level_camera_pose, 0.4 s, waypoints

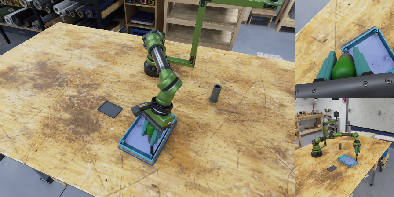R -2 543 342, -27 94 -21, -63 -1 78, 37. Camera 1481, -1 72 70, 100 2 0
R500636336473594479437499578037

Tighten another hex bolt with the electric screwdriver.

R499638336472594479437499578027
